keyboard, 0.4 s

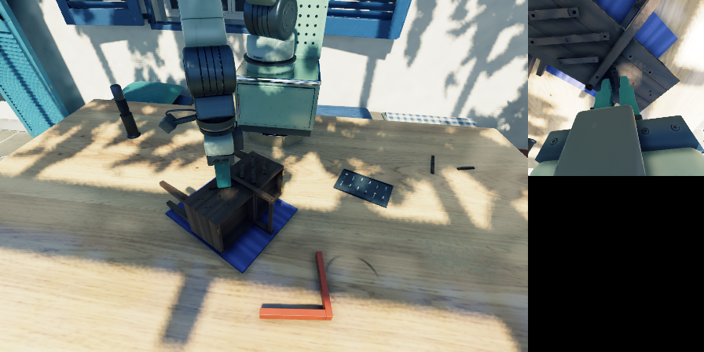R -83 359 400, 0 100 0, 19 0 -98, 15. Camera 502, 1 66 75, 100 -1 0

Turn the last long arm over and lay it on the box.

> d61 r18 w22 e12 z5
